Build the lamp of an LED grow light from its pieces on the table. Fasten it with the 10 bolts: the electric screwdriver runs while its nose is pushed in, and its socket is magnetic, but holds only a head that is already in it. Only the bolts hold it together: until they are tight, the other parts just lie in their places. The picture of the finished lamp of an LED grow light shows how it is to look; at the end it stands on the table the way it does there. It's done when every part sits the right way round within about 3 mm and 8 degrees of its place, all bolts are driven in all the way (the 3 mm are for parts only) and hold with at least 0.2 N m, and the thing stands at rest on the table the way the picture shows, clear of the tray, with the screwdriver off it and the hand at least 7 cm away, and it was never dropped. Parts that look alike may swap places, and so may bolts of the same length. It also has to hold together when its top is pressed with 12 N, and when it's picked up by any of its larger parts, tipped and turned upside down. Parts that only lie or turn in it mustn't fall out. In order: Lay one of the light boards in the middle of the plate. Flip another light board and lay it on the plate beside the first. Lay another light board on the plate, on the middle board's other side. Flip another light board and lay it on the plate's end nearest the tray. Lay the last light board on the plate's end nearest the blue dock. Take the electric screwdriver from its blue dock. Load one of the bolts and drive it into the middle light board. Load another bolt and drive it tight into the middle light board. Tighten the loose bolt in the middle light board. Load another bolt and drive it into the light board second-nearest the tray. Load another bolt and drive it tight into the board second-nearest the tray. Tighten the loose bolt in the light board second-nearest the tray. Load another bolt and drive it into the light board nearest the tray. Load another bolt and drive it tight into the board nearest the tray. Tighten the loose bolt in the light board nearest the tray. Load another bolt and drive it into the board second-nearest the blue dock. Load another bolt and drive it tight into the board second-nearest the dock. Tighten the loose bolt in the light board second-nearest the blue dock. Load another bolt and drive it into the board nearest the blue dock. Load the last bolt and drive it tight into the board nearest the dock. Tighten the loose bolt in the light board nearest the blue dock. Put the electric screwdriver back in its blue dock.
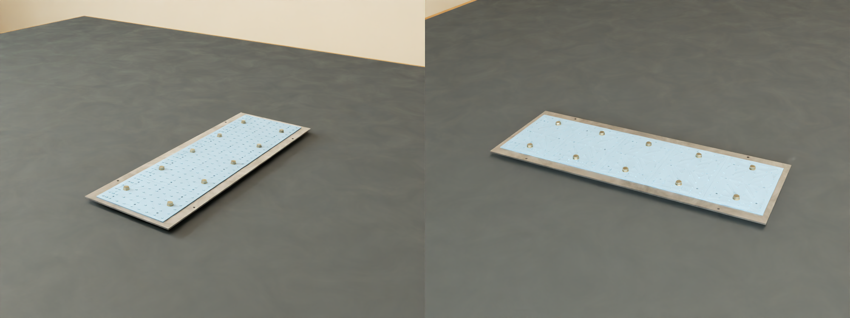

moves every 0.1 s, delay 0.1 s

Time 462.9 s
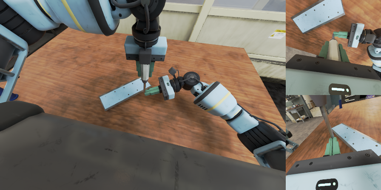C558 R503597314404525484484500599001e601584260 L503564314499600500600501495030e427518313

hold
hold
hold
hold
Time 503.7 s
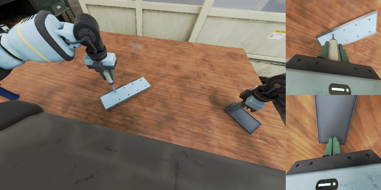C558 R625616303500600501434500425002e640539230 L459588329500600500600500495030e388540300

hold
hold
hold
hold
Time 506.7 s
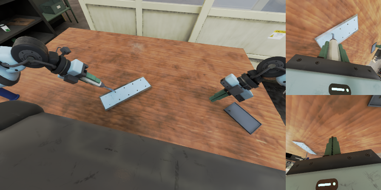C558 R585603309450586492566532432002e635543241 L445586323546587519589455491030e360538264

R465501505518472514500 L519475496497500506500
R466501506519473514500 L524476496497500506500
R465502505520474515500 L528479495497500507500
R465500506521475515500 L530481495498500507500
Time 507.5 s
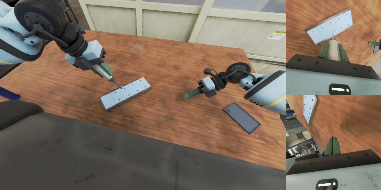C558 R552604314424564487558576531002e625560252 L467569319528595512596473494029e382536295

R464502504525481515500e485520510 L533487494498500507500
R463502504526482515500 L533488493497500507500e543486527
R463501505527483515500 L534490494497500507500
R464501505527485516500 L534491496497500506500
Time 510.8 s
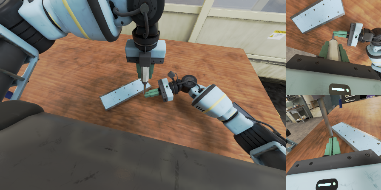C558 R503602314404524484484500599002e599586259 L503567314500600500600500495030e427525314

hold
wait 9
R500499500
R500495500
R500491500
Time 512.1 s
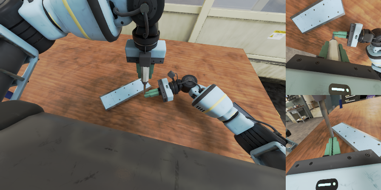C558 R503601314404524484484500599002e600586259 L503567314500600500600500495030e427525314

R500490500
L500501500
hold
hold
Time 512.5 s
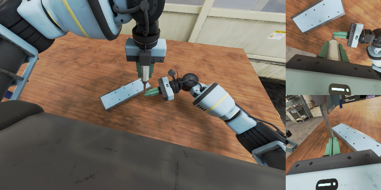C558 R503599314404525484484500599002e601585260 L503566314500600500600500495030e427524314

hold
hold
hold
hold
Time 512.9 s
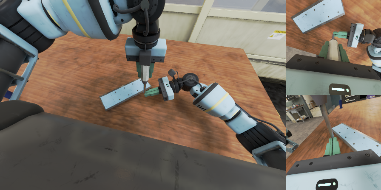C558 R503599314404525484484500599001e601585260 L503566314500600500600500495030e427524314

hold
hold
hold
hold
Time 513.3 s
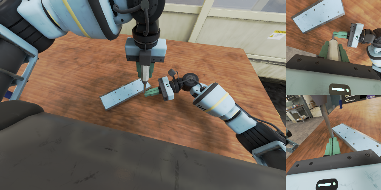C558 R503599314404525484484500599001e600585260 L503566314500600500600500495030e427524314

hold
hold
hold
hold
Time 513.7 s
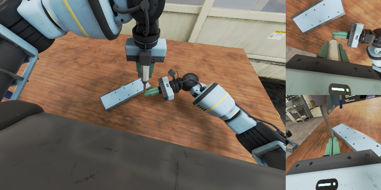C558 R503599314404525484484500599001e600585260 L503566314499600500600500495030e427524314

hold
hold
hold
hold
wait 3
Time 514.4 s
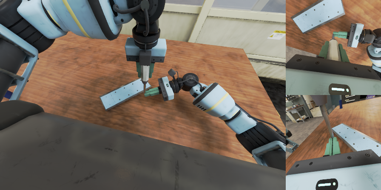C558 R503599314404525484484500599001e600585260 L503566314499600500600501495030e427524314

hold
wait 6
R500497500
hold
hold
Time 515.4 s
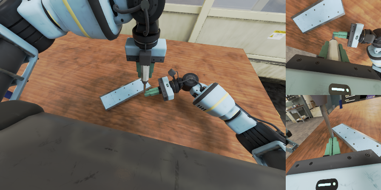C558 R503599314404525484484500599001e601585260 L503566314499600500600501495030e427524314

hold
hold
hold
hold
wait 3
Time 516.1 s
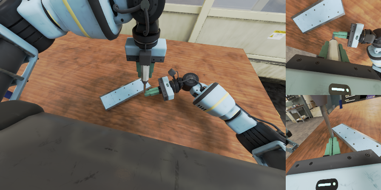C558 R503599314404525484484500599001e601584260 L503566314499600500600501495030e427524314

hold
hold
hold
hold
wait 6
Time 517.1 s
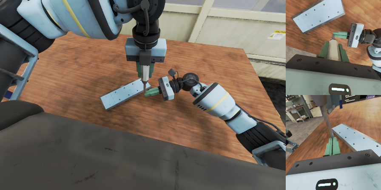C558 R503599314404525484484500599002e601584260 L503566314499600500600501495030e427524314

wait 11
R499498499499500503500
R499498499499500507500
R498497500499500510500e496508497
R498497500499500508500
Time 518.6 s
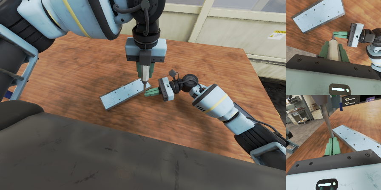C558 R503599314403519484484500599002e600586259 L503566314499600500600501495030e427524314

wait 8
R500498500
hold
hold
hold
hold
hold
hold
R499498499500500502515
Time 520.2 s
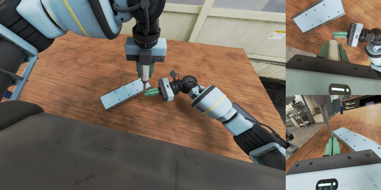C558 R503598314402515484484500599002e599587258 L503565314499600500600501495030e427524314

R499498499500500502513
hold
R501502500
R503504500 L500498500
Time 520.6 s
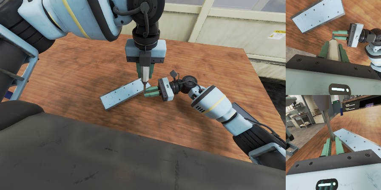C558 R503597313402513484484500599015e599587258 L503567314500600500600500495030e427525314

R510507501 L500493500
R518510502497501498500 L499489500
R526512503488502493500 L497485501
R532511502480504488500 L493484502
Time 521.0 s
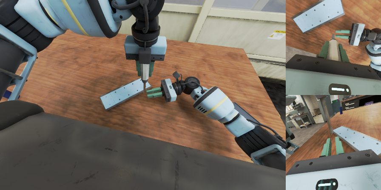C558 R510601314403516484485508599015e602586257 L503563314500600500600500495030e427523314

R535506500475506485500 L484485503
R536502498473507484500 L476488503
R537501496473508484500 L471493503e472491493
R537501496473510484500e526471494 L470499503e469488490
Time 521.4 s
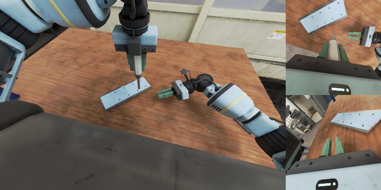C558 R523603314406531485499543591015e611579256 L495558316500600500600500495030e421522313

R536499496474512484500 L469503504
R535500494474512483500 L468506503
R536493496475513484500 L468502503
R536497494475515484496 L468507503
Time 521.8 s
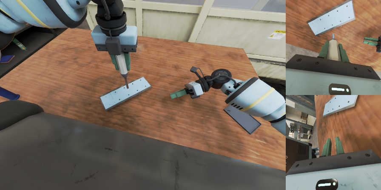C558 R541602312414549486532573561015e623564252 L480560317500600500600500495030e404521308

R535496494476517484500 L469507503
R536495494477518484500 L470508502e472505486
R535495494478519485506 L471509502
R536494494478520485500 L471510502
